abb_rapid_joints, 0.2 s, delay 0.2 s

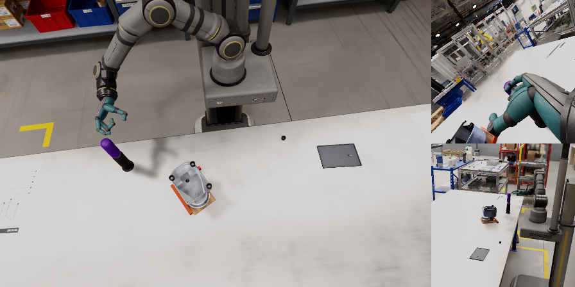R joints 80 44 -3 92 84 80 -44, 328 -392 225, 72 68 -17, 66 -74 -16, 35, tips 13 6 96, 13 71 95, 5 37 63. Torso joints 538. Base. Camera 757 -80 870, -46 0 -89, 9 100 -4
MoveAbsJ [79.7,44.1,-3.0,92.4,84.4,80.3,-44.4], vmax, fine, tool0;
g_MoveTo 34.7;
Set_thumb [13.1,6.3,96.0];
Set_index [12.6,70.6,95.1];
Set_middle [5.3,36.6,62.6];
Set_torso [537.8];
Set_base [0.0,0.0,0.0];

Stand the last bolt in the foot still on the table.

MoveAbsJ [71.2,34.5,-5.9,98.2,67.2,81.1,-32.3], vmax, fine, tool0;
g_MoveTo 12.4;
Set_thumb [14.3,22.0,90.2];
Set_index [14.3,53.6,91.4];
Set_middle [5.5,36.3,63.1];
Set_base [0.0,-0.1,0.0];
